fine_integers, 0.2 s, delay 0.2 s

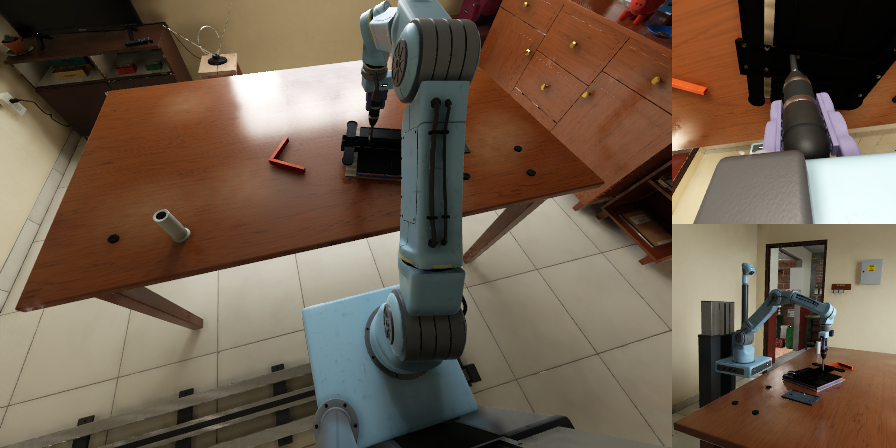R 664 -99 182, 1 0 -100, 0 -100 0, 32. Base. Camera 7 168 624, 52 -13 -84, -24 -97 0
66390,-9912,18165,31412,-54,96,3245,0,0,0

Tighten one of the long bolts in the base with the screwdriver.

66369,-10013,17565,31414,-55,89,0,0,0,0
